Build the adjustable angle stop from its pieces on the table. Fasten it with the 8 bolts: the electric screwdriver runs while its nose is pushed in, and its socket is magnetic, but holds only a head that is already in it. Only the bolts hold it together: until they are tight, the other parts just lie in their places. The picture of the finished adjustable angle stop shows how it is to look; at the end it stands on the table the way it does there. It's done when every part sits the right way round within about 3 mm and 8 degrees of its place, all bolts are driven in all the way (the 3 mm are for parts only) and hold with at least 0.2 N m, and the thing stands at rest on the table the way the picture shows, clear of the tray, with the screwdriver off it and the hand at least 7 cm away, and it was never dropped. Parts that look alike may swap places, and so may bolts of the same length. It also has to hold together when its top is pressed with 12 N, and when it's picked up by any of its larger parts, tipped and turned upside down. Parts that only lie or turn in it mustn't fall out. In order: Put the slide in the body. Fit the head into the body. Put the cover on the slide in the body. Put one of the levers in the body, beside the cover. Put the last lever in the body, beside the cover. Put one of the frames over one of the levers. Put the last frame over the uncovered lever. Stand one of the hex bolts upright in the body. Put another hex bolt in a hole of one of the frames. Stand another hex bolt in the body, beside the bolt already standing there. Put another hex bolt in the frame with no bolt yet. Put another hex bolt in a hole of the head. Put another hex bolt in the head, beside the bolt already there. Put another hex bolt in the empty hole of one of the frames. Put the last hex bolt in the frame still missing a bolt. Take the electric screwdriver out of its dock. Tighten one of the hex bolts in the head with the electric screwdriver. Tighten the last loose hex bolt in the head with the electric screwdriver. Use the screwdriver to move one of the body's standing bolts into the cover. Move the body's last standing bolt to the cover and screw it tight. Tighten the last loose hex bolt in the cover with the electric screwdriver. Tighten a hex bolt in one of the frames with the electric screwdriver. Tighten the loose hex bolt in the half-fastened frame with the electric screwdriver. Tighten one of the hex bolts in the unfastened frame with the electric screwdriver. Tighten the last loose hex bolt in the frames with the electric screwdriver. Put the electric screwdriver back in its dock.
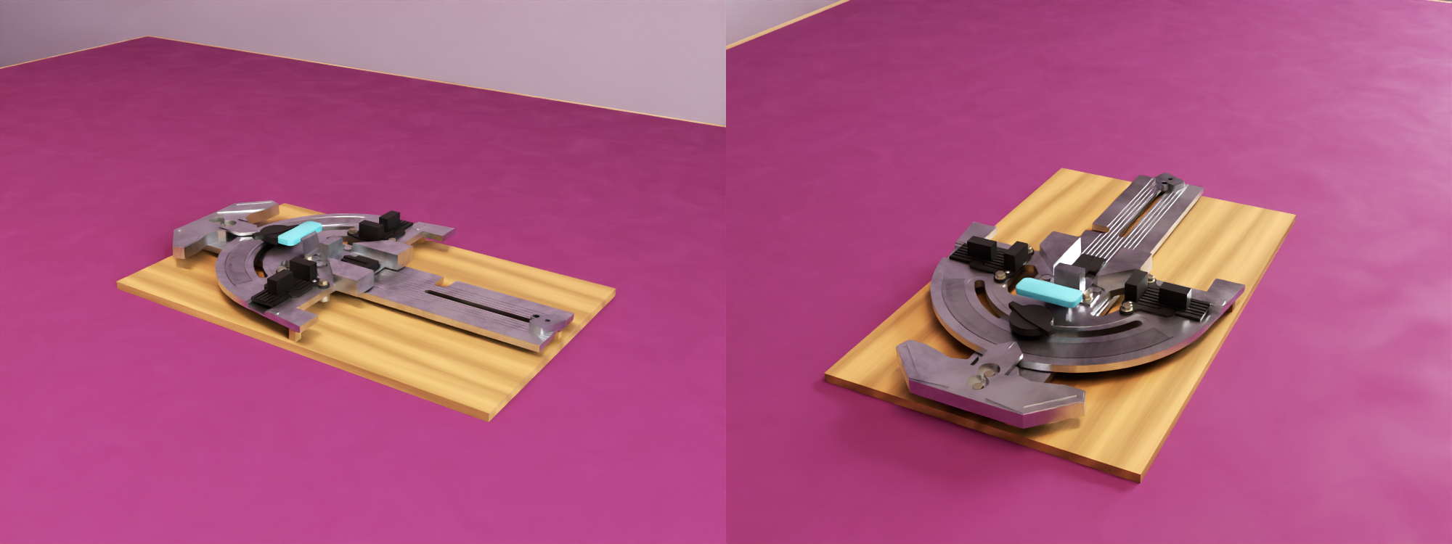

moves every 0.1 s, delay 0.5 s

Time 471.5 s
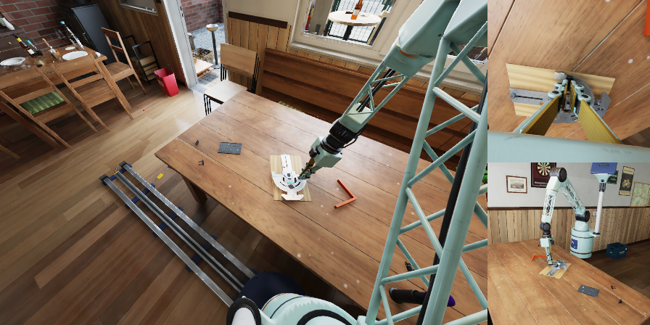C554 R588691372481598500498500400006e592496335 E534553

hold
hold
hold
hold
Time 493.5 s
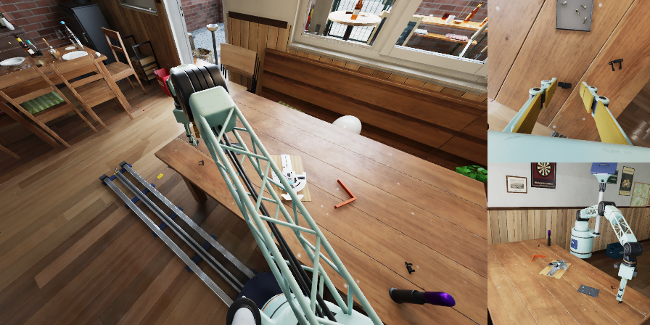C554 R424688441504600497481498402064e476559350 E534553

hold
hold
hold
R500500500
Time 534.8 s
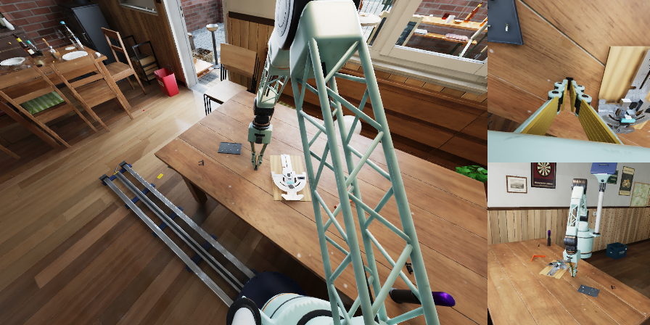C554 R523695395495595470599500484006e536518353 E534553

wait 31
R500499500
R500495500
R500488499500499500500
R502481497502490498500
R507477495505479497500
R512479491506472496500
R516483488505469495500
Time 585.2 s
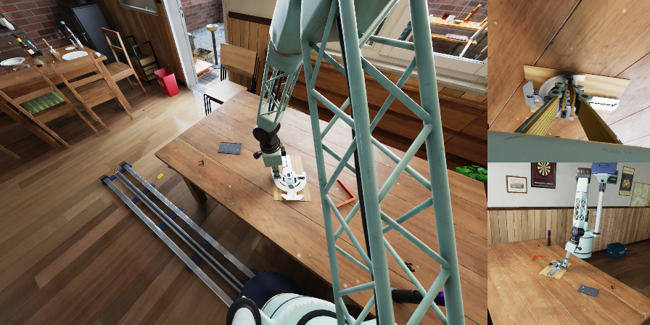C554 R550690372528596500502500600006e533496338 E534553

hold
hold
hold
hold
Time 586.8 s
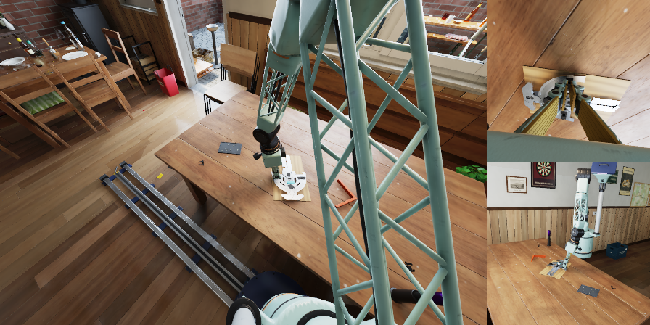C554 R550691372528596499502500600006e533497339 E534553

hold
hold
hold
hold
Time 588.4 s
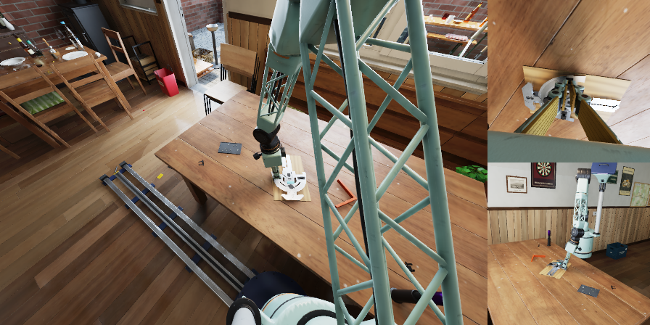C554 R550691372528596500502500600006e533497339 E534553

hold
hold
hold
hold
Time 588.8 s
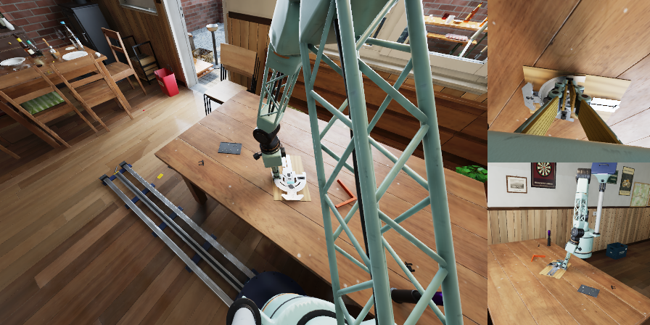C554 R550691372528596500502500600006e533497339 E534553

hold
hold
hold
hold
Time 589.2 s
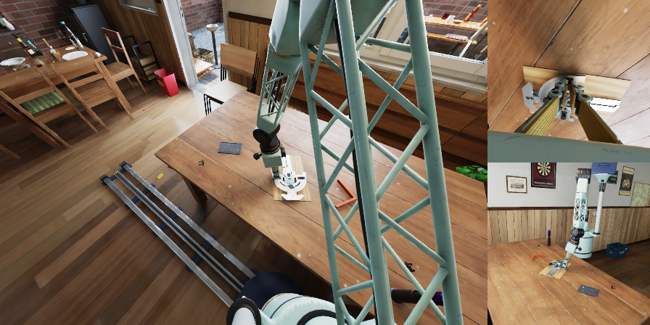C554 R550691372528596499502500600006e533497339 E534553

hold
hold
hold
hold
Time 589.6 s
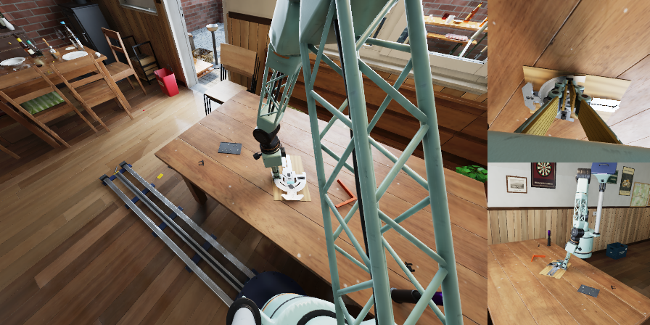C554 R550691372528596499502500600006e533497339 E534553

hold
hold
hold
hold
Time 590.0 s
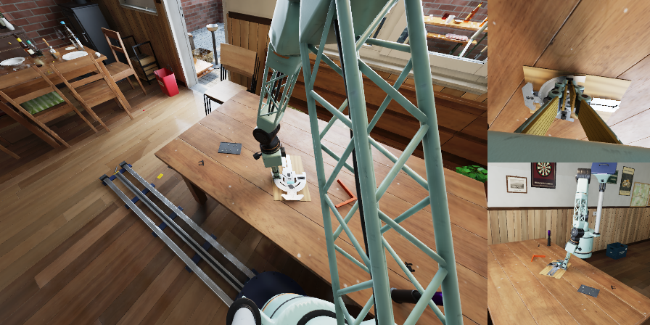C554 R550691372528596499502500600006e533497339 E534553

hold
hold
hold
hold
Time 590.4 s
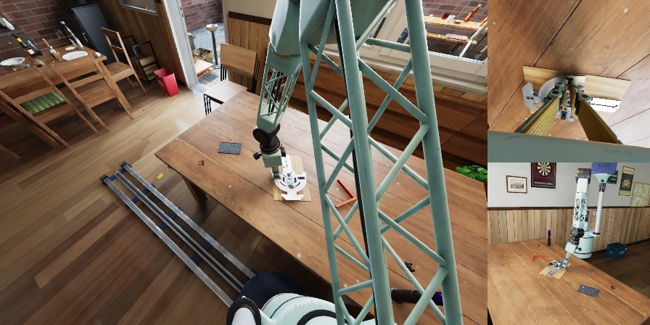C554 R550691372528596500502500600006e533497339 E534553

hold
hold
hold
hold
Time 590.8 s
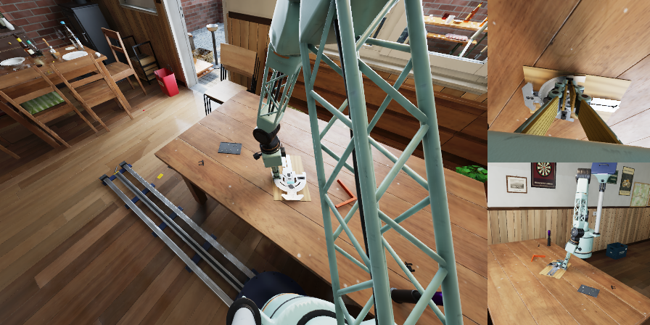C554 R550691372528596500502500600006e533497339 E534553

hold
hold
hold
hold
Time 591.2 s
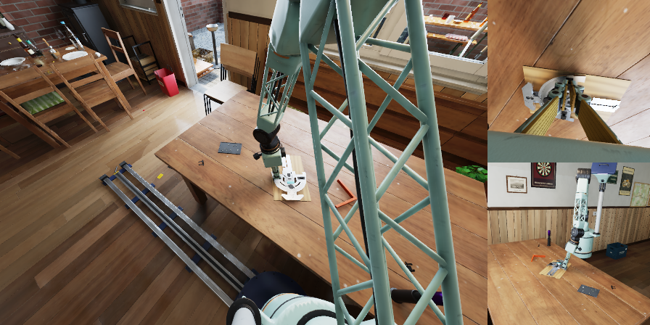C554 R550691372528596500502500600006e533497339 E534553

hold
hold
hold
hold
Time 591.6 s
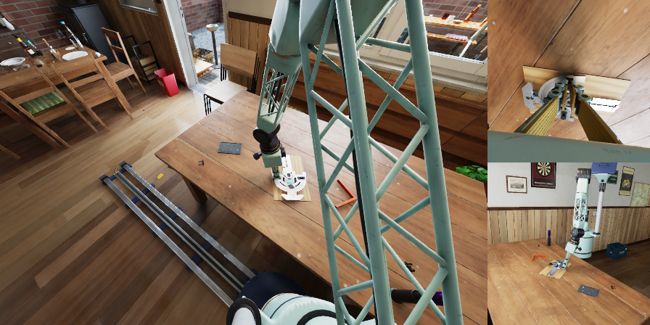C554 R550691372528596499502500600006e533497339 E534553

hold
hold
hold
hold
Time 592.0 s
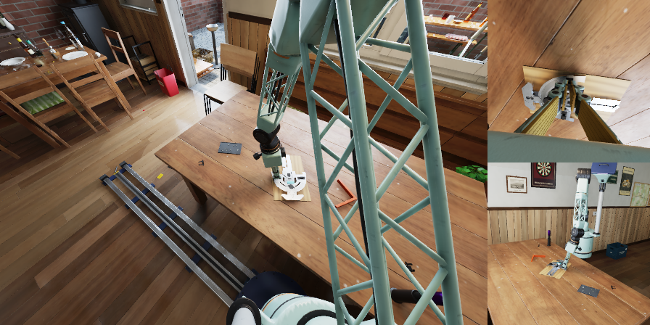C554 R550691372528596499502500600006e533497339 E534553

hold
hold
hold
hold
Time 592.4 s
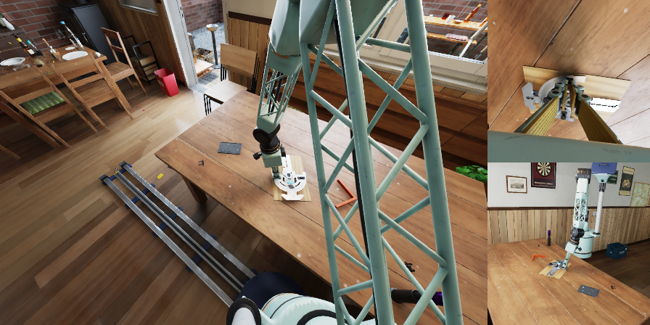C554 R550691372528596499502500600006e533497339 E534553

hold
hold
hold
hold
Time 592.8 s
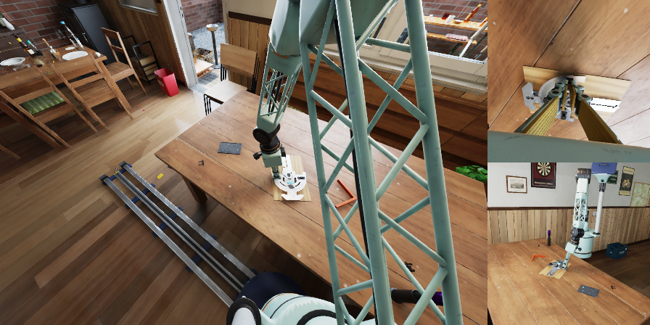C554 R550691372528596499502500600006e533497339 E534553

hold
hold
hold
hold
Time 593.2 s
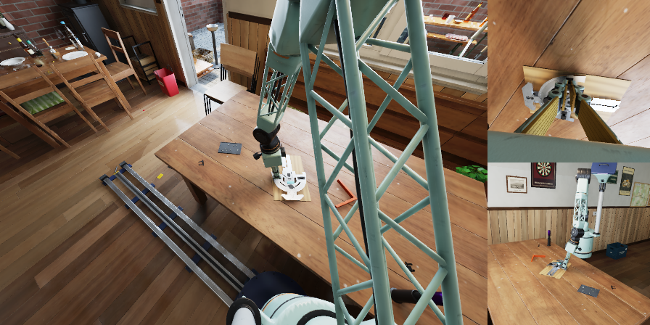C554 R550691372528596500502500600006e533497339 E534553

hold
hold
hold
R500502500500500500514
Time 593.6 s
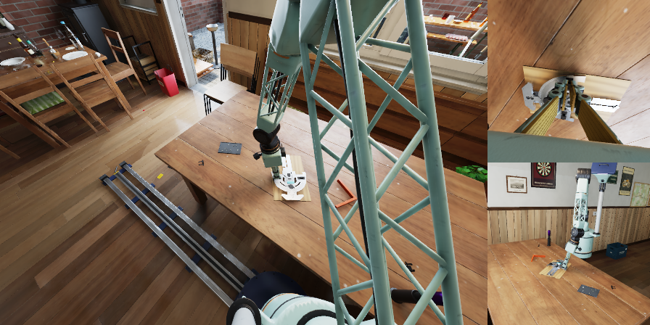C554 R550691372528596500502500600006e533497339 E534553

R500502500500500500507
hold
R500501500
hold
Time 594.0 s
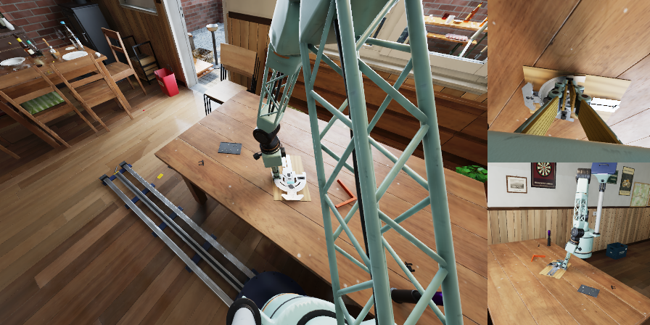C554 R550691372528596500502500600006e533497339 E534553

hold
hold
hold
hold
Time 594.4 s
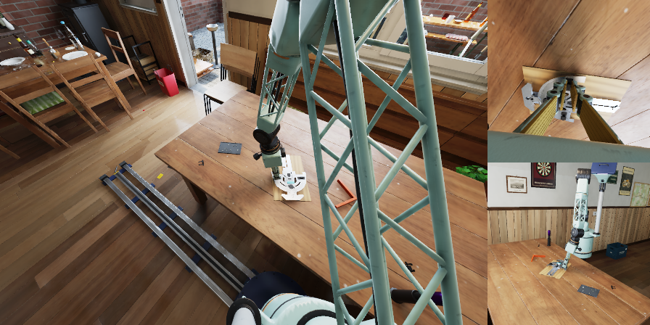C554 R550691372528596500502500600013e533497339 E534553

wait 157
R499498500
R498492500
R494487501
R484484503500498499500
R471486506500496497540
R459492509500495496540
R453499512499495497540
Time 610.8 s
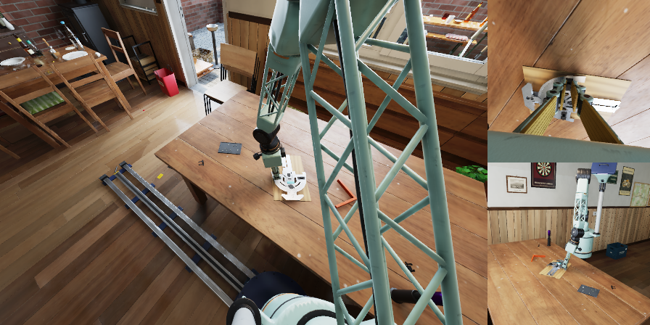C554 R550691372528596500502500600013e533496338 E534553

R451502512499495497540
R451502513500495498538
R451502513500495498500
R452502513500495499500
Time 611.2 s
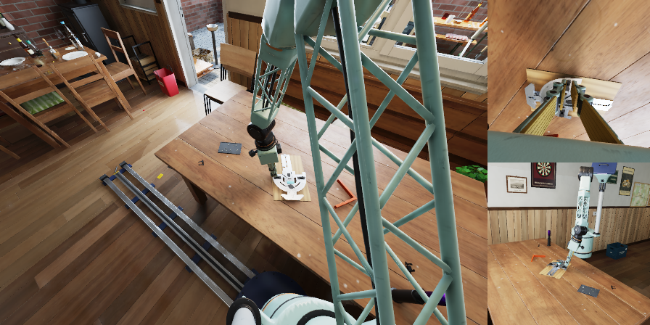C554 R541684374530595501498499600013e523493333 E534553

R452502514500496499500
R453501514501496499500
R452503514501496500500
R451502513501497500500
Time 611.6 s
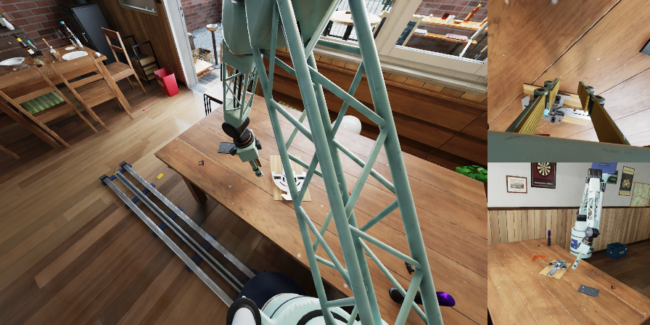C554 R519685379534594503490501600066e506499332 E534553

R451503515501497501500
R451504516501497501500
R452501514501498501500
R453501512501498501500
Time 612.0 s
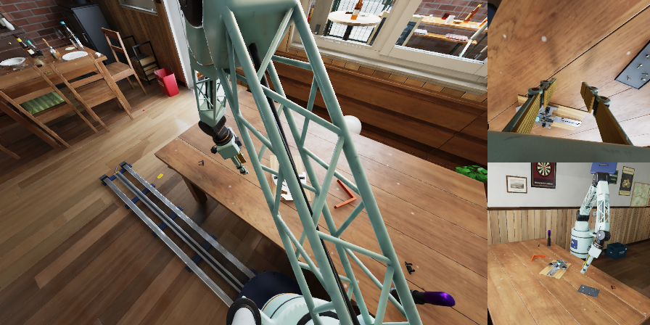C554 R498685385537593504485502599068e492505330 E534553

R454501512501498502500
R454503513
R454502514502499502500
R456502512502498503500
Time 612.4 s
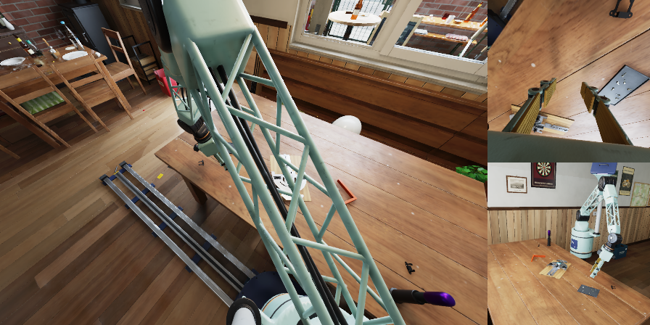C554 R477686391538592505481502598068e480513329 E534553

R464501510
R472501508
R480502506501499502500
R487501504
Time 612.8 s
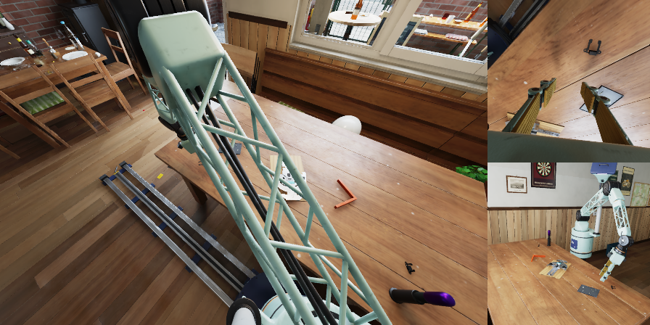C554 R456687396537593506480502598068e470521328 E534553

R495501502501500502500
hold
hold
hold
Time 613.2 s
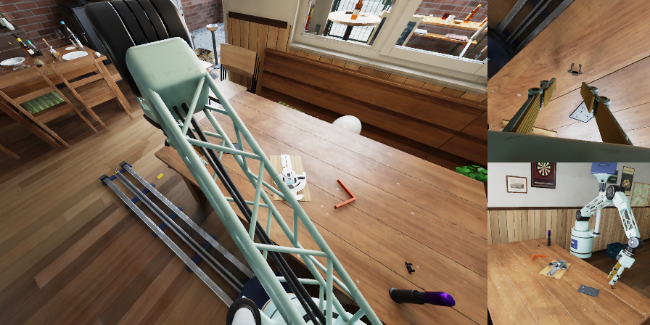C554 R440687400535593507478501598068e464527327 E534553

hold
hold
hold
hold
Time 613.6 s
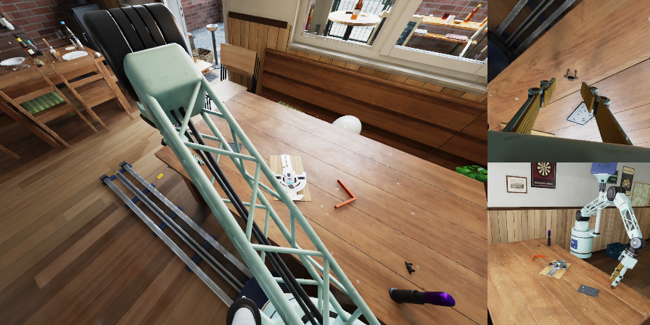C554 R439687400534594508478500598068e464527327 E534553

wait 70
R500501500500500500460
R500505501500500500460
R501510502500500500460
R502515503500500500461
R502516504500501500500
R502513503
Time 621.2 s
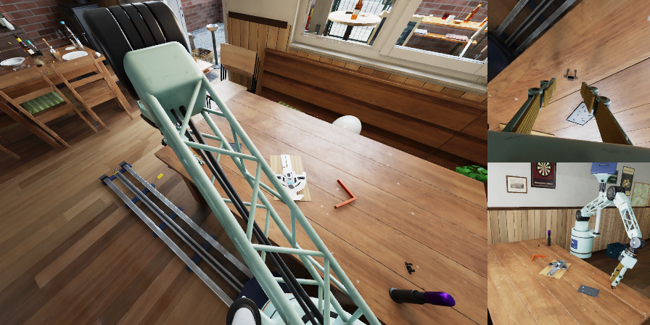C554 R439688401533594508478500598068e464527327 E534553

R502509501
R502505500
R501502500501500500475
hold
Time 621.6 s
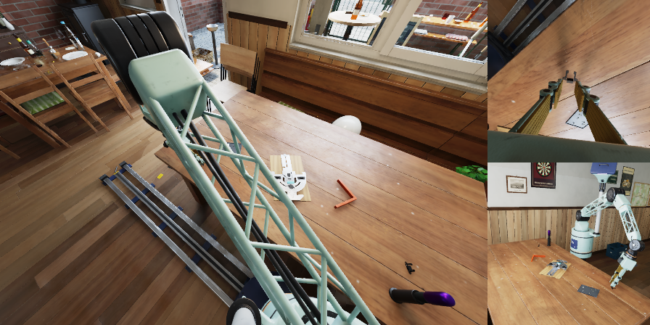C554 R439693402534594507478500598024e463531329 E534553

hold
hold
hold
hold
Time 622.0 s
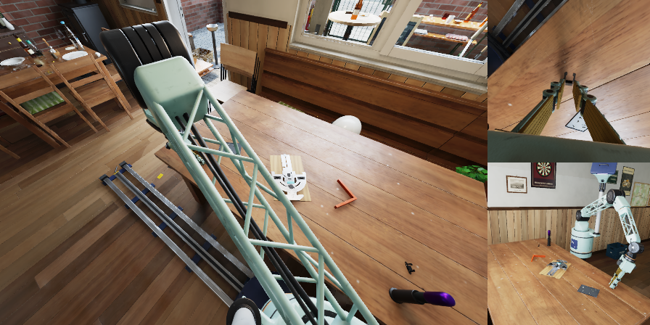C554 R440696402534594508479500598017e463533330 E534553

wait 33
R500499500
R500494499
R502488499
R513483496
R528483493500500499500
R541486489500500498500
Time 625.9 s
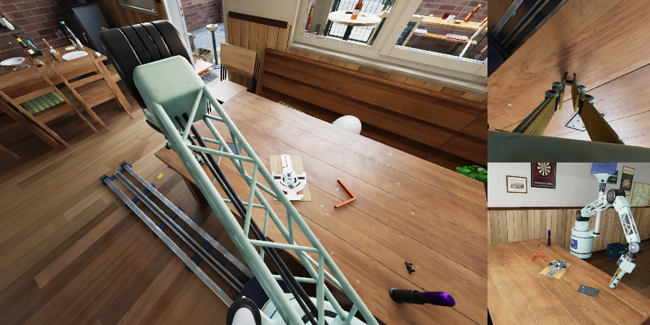C554 R440696402534594508479499598016e463533330 E534553

R547490487500501497500
R550494487
R551496488499501496500
R551498487499502496500
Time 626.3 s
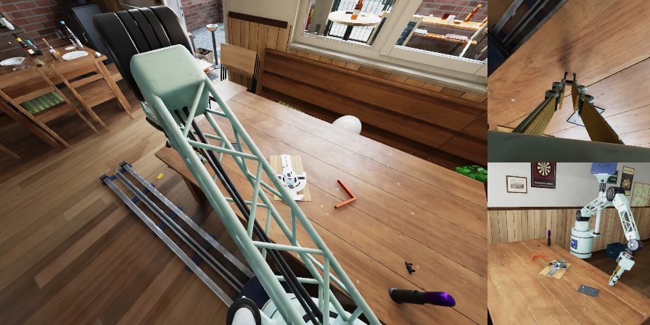C554 R446690400534594509478498598016e467525328 E534553

R550498487499503496500
R550498487
R550498488498502498500
R550499488498503498500
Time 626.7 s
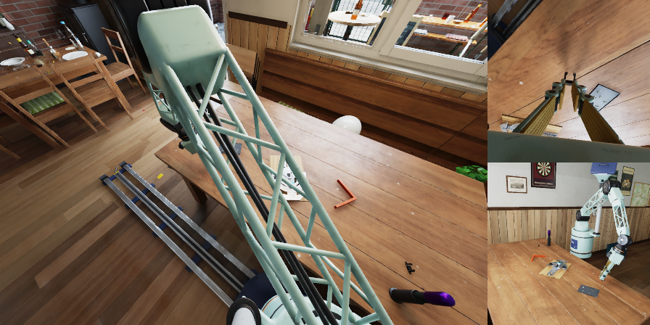C554 R470686394537592510479498598016e477514328 E534553

R548500488499503498500
R548499487499504499500
R550497486499504499500
R551496486499504500500
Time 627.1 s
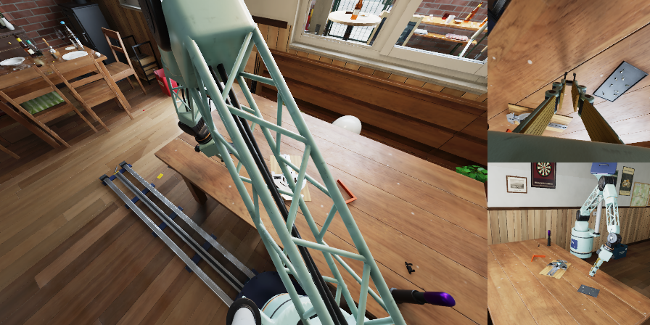C554 R489686390539592509481499598016e487507330 E534553

R551496485499504500500
R550498487499505500500
R549499489500505500500
R549499490500505500500
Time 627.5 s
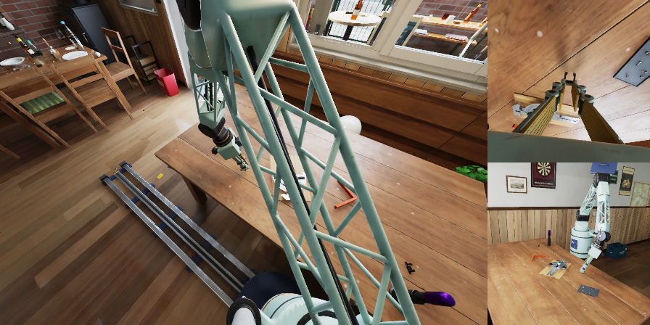C554 R511685384539592506486500599016e500502332 E534553

R549498488500505501500
R544499488500505501500
R537501489500505501500
R527504492499504500500
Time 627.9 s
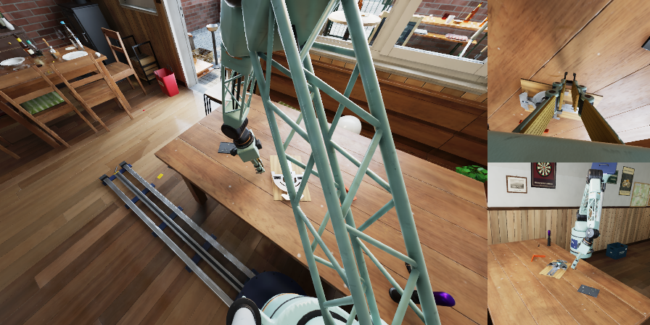C554 R533684378538593503492499600016e515497334 E534553

R521507495499503500500
R512511497
R505512499
R500507500
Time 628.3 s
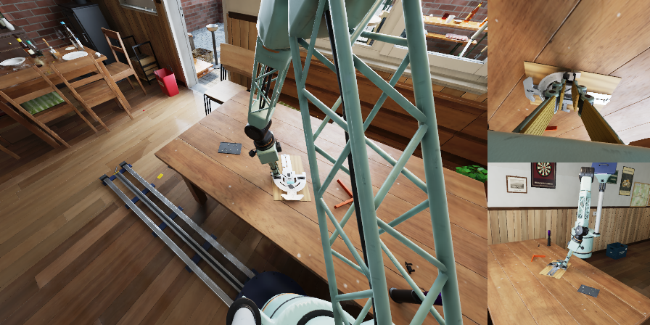C554 R552684373535594501500499600016e530493335 E534553

hold
hold
hold
hold
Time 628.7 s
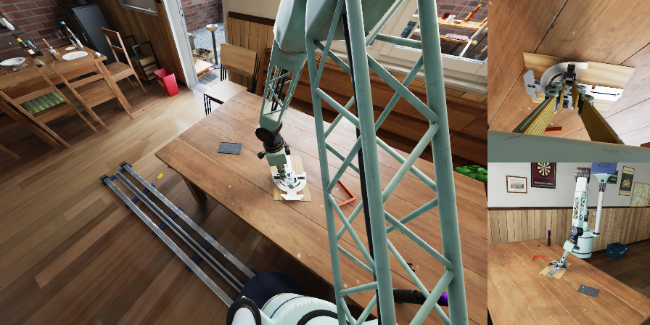C554 R558688372535594499503500600016e535496338 E534553

hold
hold
hold
hold
hold
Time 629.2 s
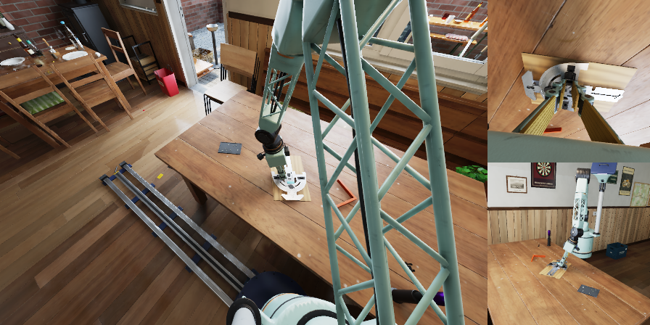C554 R558689372535594499502500600016e534497339 E534553

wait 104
R500501500
R501504500
R501505500
R501505500
hold
R500501500
hold
hold
hold
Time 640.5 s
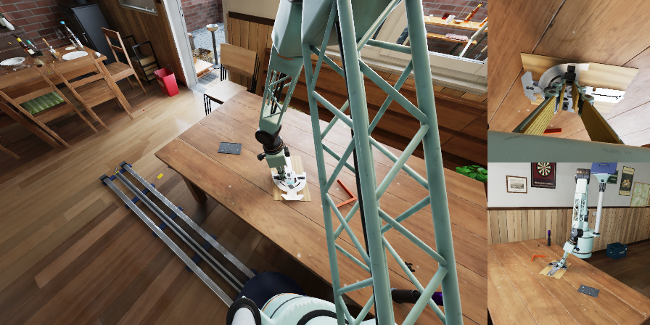C554 R558691372535594499502500600016e534498340 E534553

hold
hold
hold
hold
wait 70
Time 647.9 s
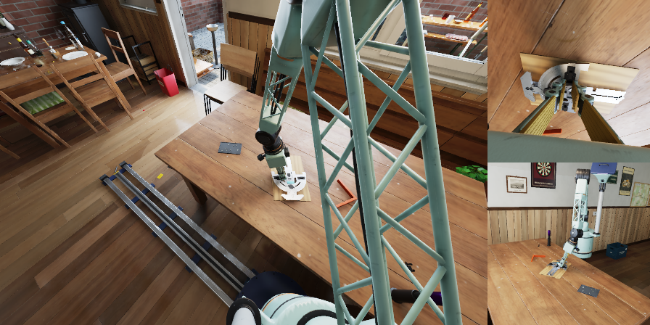C554 R558691372535594499502500600016e534498340 E534553

hold
hold
hold
hold
hold
hold
R500501500500500500515
R500501500500500500507
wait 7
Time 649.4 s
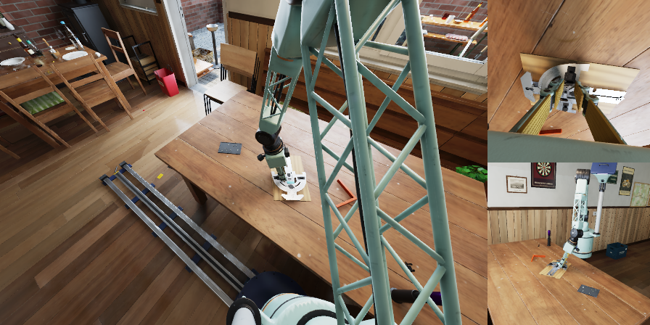C554 R558691372535594499502500600025e534498340 E534553

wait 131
R499497500
R498492500
R498485500
R499480500
R499481499
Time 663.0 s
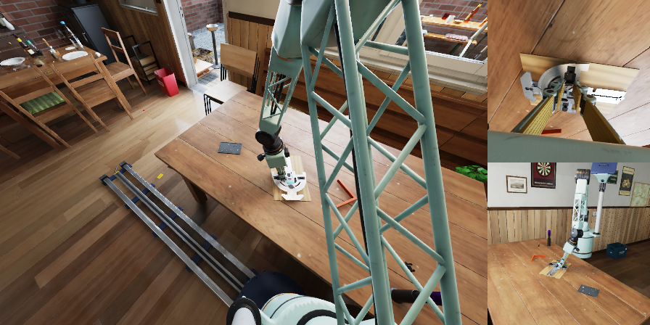C554 R558691372535594499502500600024e534498340 E534553

R499486499
R500493500500500500500
hold
hold
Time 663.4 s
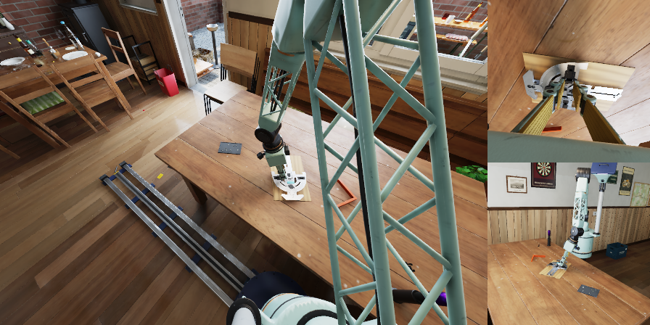C554 R558685372535594500502500600024e534494336 E534553

hold
hold
hold
hold
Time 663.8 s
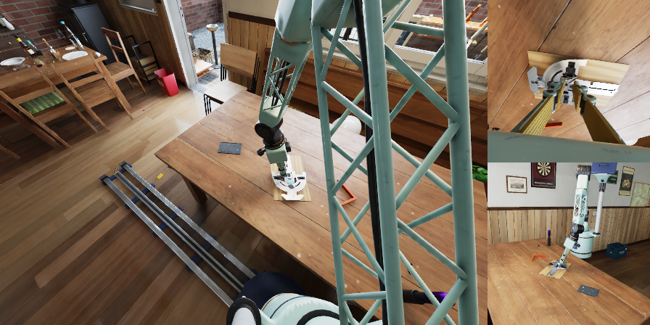C554 R557681372535594500502499600024e535490333 E534553

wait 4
R500499500e502501495
hold
Re502503490
Re502504488
Re503506487
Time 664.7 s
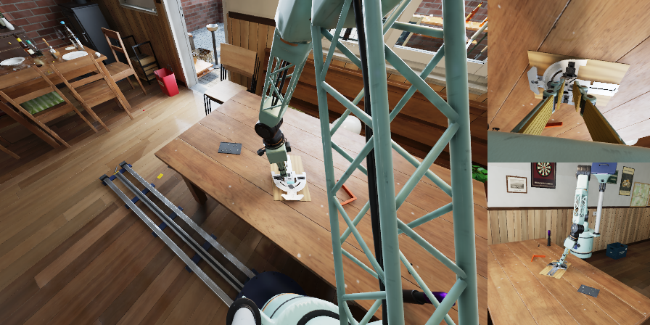C554 R557681372535594500502499600024e535490333 E534553

Re503504487
Re503506487
Re503507486
Re503507486
